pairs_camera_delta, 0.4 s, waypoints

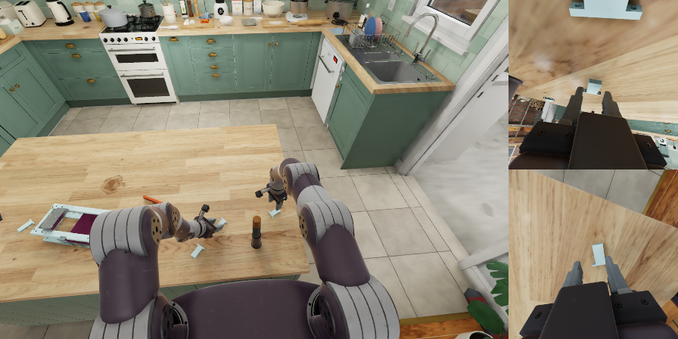R 100 163 1045, 0 65 76, 56 63 -54, 44. L -173 254 1010, 42 11 90, -77 -49 41, 38. Base. Camera 967, 0 -64 -76

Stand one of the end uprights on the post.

R: position x=+0 y=+0 z=+0 | L: position x=+0 y=+8 z=+9 grip=-1 | base forward=+0 left=+0 turn_left=+0.0
